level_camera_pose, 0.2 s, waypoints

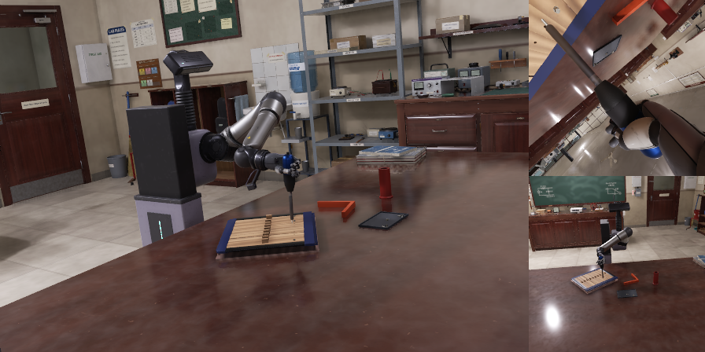R 47 333 1604, 28 13 -95, 96 4 28, 0, tips 14 49 97, 20 40 99, 4 31 100, -9 39 96. Base. Camera 526, -2 20 98, 99 11 0
R512583651528513405596504528000t500500500i500500500m500500500r500500500 B500500500

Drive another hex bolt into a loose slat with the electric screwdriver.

Rt508514492i497496499m500497498r500499501 B500500499
